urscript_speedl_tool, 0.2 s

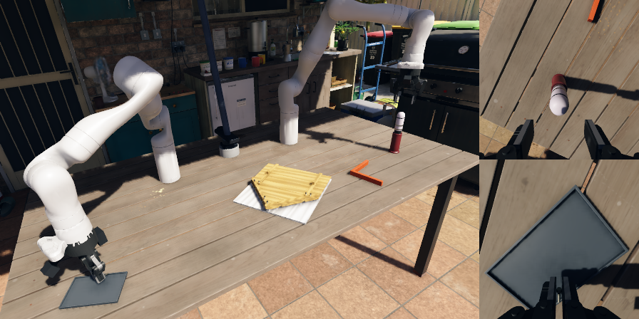R -428 599 540, 3 100 4, -79 0 62, 6. L 691 385 1219, 0 100 1, -85 0 53, 56. Camera 641, -3 46 89, 100 7 0

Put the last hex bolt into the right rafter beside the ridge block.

speedl(in_tool([-0.033, -0.010, -0.053, -0.01, -0.06, -0.18]), a=5) # right
rq_move(245) # right
speedl(in_tool([0.000, 0.000, 0.000, 0.00, 0.00, 0.00]), a=5) # left
rq_move(87) # left
